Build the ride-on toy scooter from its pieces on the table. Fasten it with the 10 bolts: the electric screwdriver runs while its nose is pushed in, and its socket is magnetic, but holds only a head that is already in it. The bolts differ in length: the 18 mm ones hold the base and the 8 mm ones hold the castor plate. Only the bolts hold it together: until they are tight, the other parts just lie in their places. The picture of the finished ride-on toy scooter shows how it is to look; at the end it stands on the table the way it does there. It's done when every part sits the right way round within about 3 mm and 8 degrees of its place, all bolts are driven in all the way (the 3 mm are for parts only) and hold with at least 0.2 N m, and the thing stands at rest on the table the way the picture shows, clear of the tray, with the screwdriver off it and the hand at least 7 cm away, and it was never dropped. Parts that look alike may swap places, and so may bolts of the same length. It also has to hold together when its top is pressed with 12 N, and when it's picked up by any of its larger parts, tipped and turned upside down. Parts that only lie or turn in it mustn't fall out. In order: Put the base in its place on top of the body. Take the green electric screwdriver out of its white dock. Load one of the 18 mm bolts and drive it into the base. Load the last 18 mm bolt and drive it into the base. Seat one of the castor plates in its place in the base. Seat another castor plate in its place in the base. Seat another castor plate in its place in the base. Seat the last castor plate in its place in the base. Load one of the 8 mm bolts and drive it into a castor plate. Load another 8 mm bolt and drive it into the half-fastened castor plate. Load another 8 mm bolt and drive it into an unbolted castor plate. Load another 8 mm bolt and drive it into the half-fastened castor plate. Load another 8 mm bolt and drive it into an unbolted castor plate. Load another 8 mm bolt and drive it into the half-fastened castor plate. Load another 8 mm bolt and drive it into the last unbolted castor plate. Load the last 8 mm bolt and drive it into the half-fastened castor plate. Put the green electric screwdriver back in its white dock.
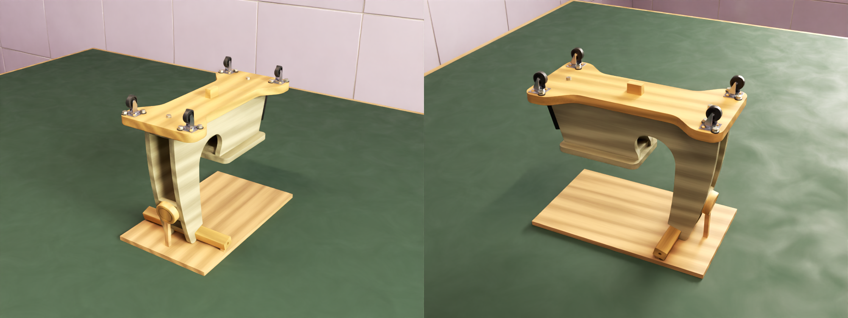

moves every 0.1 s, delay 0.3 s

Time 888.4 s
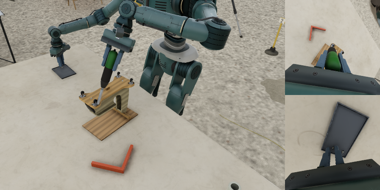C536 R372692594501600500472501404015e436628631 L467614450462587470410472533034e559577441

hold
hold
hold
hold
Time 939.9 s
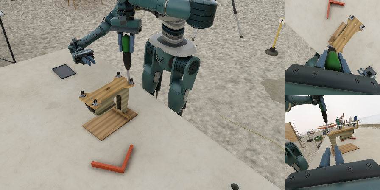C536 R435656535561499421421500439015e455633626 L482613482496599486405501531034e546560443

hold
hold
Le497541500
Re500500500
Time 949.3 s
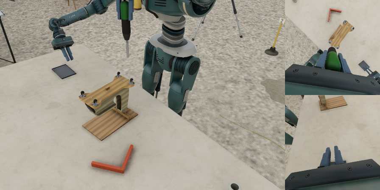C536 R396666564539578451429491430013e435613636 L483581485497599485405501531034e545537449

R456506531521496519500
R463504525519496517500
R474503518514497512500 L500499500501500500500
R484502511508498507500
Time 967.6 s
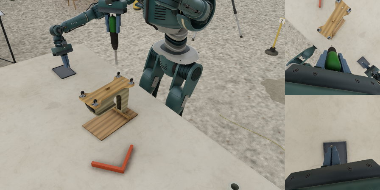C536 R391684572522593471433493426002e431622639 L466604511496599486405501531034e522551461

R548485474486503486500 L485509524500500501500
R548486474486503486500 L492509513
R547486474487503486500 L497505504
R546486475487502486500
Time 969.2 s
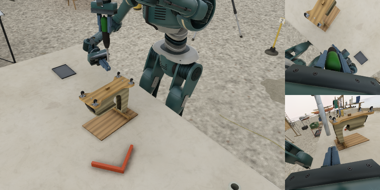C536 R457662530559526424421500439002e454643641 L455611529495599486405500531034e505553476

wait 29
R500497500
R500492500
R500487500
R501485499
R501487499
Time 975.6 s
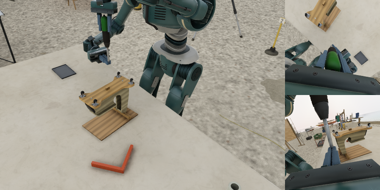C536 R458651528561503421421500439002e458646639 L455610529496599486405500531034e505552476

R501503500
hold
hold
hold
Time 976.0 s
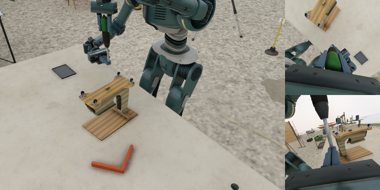C536 R458652528561500421421500439002e460648638 L455611529496599487405500531034e505553476

R500500500
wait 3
R501500499500500500514
R501500499500500500513
R500500500
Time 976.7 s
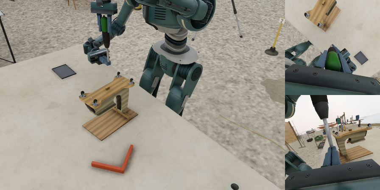C536 R458652528561500421421500439002e460648638 L455611529496599487405500531034e505553476

hold
hold
R499501502
R496502504
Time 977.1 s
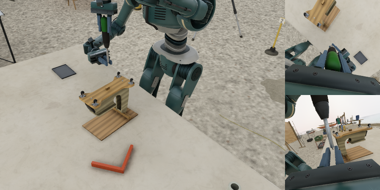C536 R458652528561500421421500439015e460648638 L455611529495599487405499531034e505553476

R495503506
R495503506
R496502505
hold
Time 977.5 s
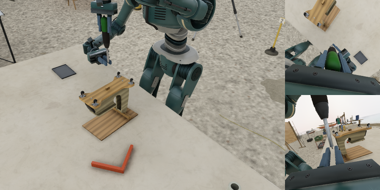C536 R457653529561500421421500439015e460648638 L455611529495599487405499531034e505553475

hold
hold
hold
hold
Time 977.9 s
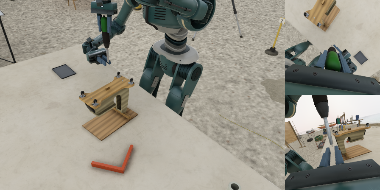C536 R456653531561500421421500439015e460647639 L455611529495599487405499531034e505553475

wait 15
R498501502 L501494499
R496502506 L502488498
R491503512 L507478491
R487504517 L514469483e520484489
R485504520 L520467474
R486503520 L524470468
R489501515 L528478464
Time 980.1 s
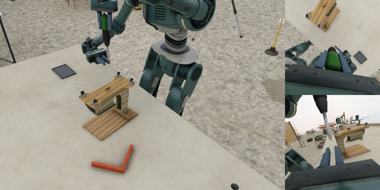C536 R454654534561500421421500439015e460646640 L456607527495599487405499531034e507551474

R493500509 L532487462
R497500504 L533494460
R499500502 L533498459e543507474
L532505460
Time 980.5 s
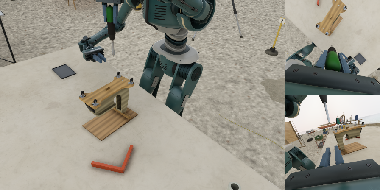C536 R448655541561500421421500439015e459644644 L466595514495599487405499531034e520547465

R500500500 L531511461
L527517464
L523520467
L514519478
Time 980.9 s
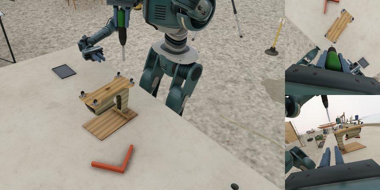C536 R447655543561500421421500439015e459643645 L481595494495599487405499531034e543553450

L506514489e512507496
L501507497
hold
hold
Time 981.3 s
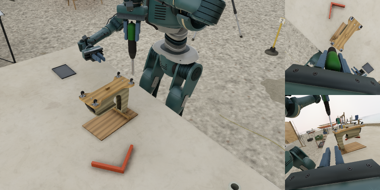C536 R447655543561500421421500439015e459643645 L489602483495599487405499531034e552559446

hold
hold
hold
hold
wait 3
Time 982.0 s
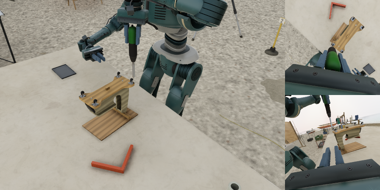C536 R447655543561500421421500439015e459643645 L489604482495599487405499531034e553559445

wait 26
L500501500
L500503499
L501504499
L500505500
L500505500
L500504500
L500504501
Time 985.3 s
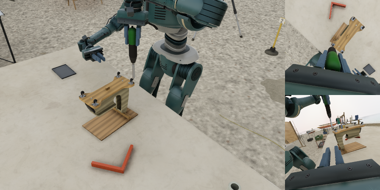C536 R447655543561500421421500439015e459643645 L489606482495599487405499531034e554560445

L500505501
L500505500
L500504500
L500504500
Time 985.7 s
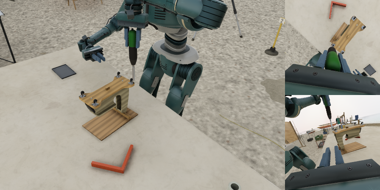C536 R447655543561500421421500439015e459643645 L489609482495599487405499531034e553561445

L500505500
L500505501
L500504501
L500499500
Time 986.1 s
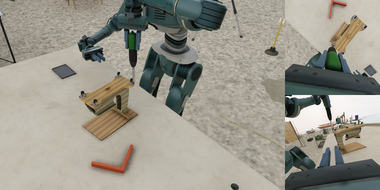C536 R447655543561500421421500439015e459643645 L489611482495599487405499531034e553563444

hold
hold
hold
hold
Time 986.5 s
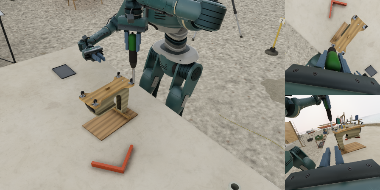C536 R447655543561500421421500439015e459643645 L489612482495599487405499531034e553563444

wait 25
L500499500
L499498500
hold
L499500501
hold
hold
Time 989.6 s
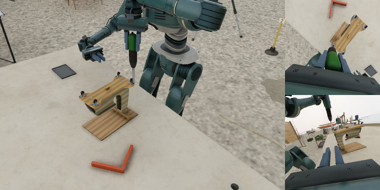C536 R447655543561500421421500439015e459643645 L489611482495599487405499531034e553563444

hold
hold
hold
hold
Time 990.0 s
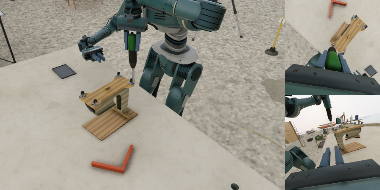C536 R447655543561500421421500439015e459643645 L488612482495599487405500531034e553563444

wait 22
L500500500
L500504500
L500506500
L500506500
hold
hold
L499504500
L499505500
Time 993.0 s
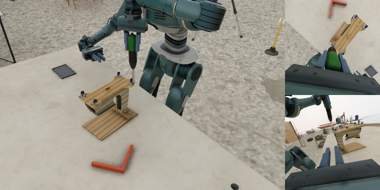C536 R447655543561500421421500439015e459643645 L488613482495599487405499531034e553563444

hold
L500504500
L500504500
hold
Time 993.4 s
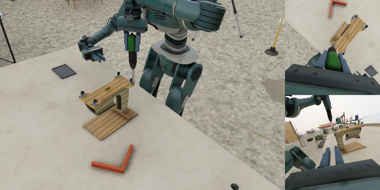C536 R447655543561500421421500439015e459643645 L488613482495599487405500531034e552563444

L500505500
hold
hold
hold
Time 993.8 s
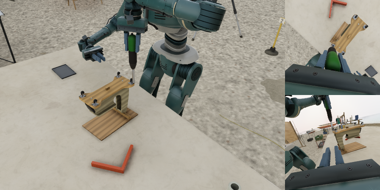C536 R447655543561500421421500439015e459643645 L488613482495599487405500531034e553563444

hold
L500505500
hold
hold
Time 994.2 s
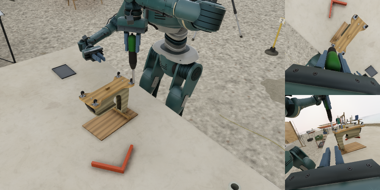C536 R447655543561500421421500439015e459643645 L488613482495599487405500531034e553564444

hold
L499505500
hold
hold
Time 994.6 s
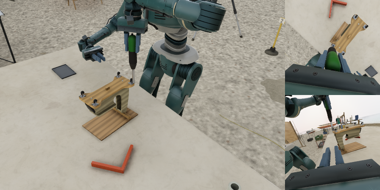C536 R447655543561500421421500439015e459643645 L488613482495599486405500531034e553564444

L500505500
hold
hold
hold
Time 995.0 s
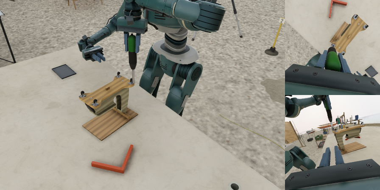C536 R447655543561500421421500439015e459643645 L488613482495599486405500531034e552564444

hold
hold
hold
Le485556493
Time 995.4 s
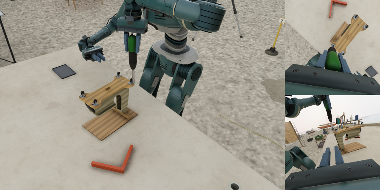C536 R447655543561500421421500439015e459643645 L488613482495599486405500531034e553564444

hold
hold
hold
L500501500
L500498500e503494500
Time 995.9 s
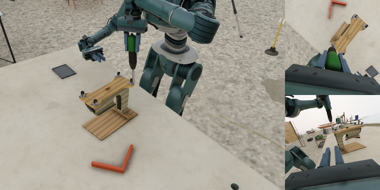C536 R447655543561500421421500439015e459643645 L488613482495599486405500531034e549575443

L501498497503500501500
L503500494505500503500e519497498
L504501491507500504500
L505502490508500505500
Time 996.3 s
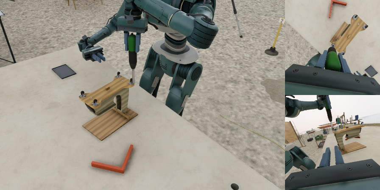C536 R447655543561500421421500439015e459643645 L488613482495599487405500531034e549576443

L506502488509500505500
L507503488510500505500
L506504487510500505500
L506505488509500505500
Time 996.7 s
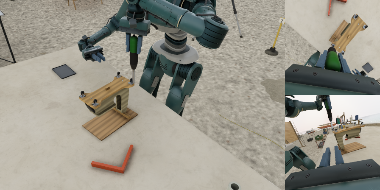C536 R447655543561500421421500439015e459643645 L490613478491599496405493530034e558576442

L505505489509500505500
L505504490508499504500
L504504492507499503500
L503504493505500503500
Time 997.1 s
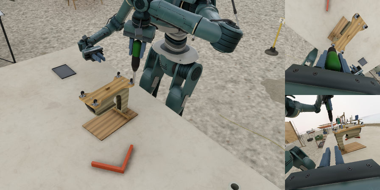C536 R447655543561500421421500439015e459643645 L493614473484598510406482529034e570580442

L502502496503500502500
L500499498
L500495499
L500492498
